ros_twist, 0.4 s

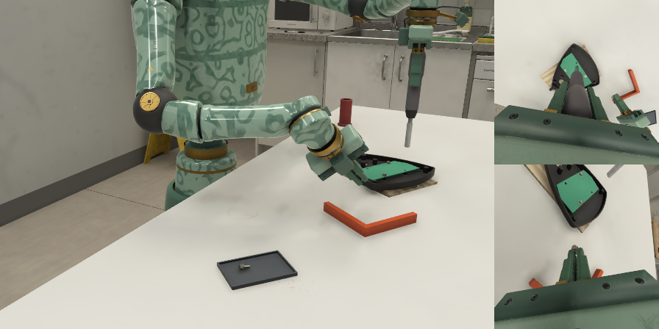R 505 -178 67, 35 63 -70, 71 31 63, 4. L 554 34 244, 0 -1 -100, 21 -98 1, 34. Base. Camera 777 -1150 455, -46 82 -34, 87 49 0

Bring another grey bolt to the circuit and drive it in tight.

right_twist: {linear: {x: 0.041, y: 0.233, z: -0.012}, angular: {x: 0.88, y: 0.76, z: -0.87}}
right_gripper: {position: 0.000}
left_twist: {linear: {x: 0.000, y: 0.000, z: 0.000}, angular: {x: 0.00, y: 0.00, z: 0.00}}
left_gripper: {position: 0.024}
cmd_vel: {linear: {x: 0.000, y: 0.000}, angular: {z: 0.000}}
